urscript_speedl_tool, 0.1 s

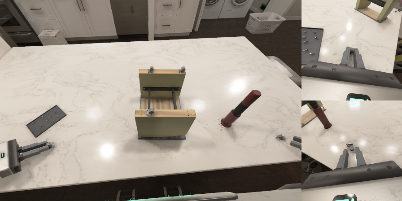R 593 515 178, -53 50 68, 79 0 62, 22. L -428 518 162, 73 42 54, 59 0 -81, 13. Base. Head -4 53. Camera 1308, 0 80 60, 100 0 0

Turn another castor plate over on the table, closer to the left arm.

speedl(in_tool([0.000, 0.000, 0.000, 0.00, 0.00, 0.00]), a=5) # right
rq_move(203) # right
speedl(in_tool([-0.027, 0.000, 0.004, 0.00, 0.00, 0.00]), a=5) # left
rq_move(234) # left
set_base([0.000, 0.000, 0.00])
set_head([0.00, 0.00])
